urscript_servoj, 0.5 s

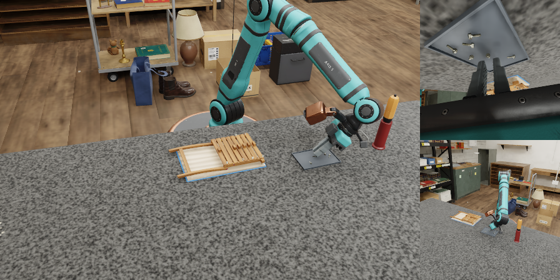R joints -7 15 105 -27 88 141, 674 -27 30, -36 -50 -78, 81 -58 0, 12. Base. Camera 1378 -928 855, -69 43 -58, 53 85 0
servoj([-0.1220, 0.2593, 1.8331, -0.4699, 1.5322, 2.4534])
rq_move(228)
set_base([0.000, 0.000, 0.0000])

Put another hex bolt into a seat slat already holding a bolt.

servoj([-0.1312, 0.2960, 1.8259, -0.4949, 1.5882, 2.4990])
set_base([0.000, 0.000, -0.0001])
